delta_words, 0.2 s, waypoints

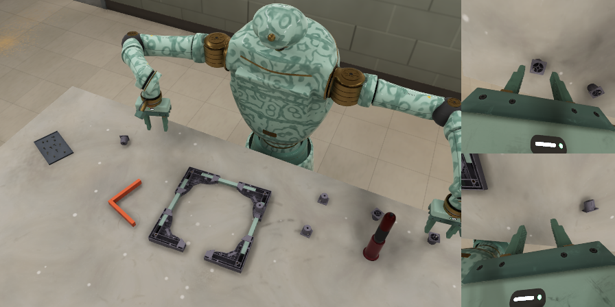R -264 1012 1035, 0 100 0, -99 0 11, 50. L 628 1074 643, 0 100 0, -95 0 30, 52. Base. Camera 1134, 0 74 67, 100 0 0

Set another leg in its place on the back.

R right 0 L right 1 down 16 near 1 tipaway 0
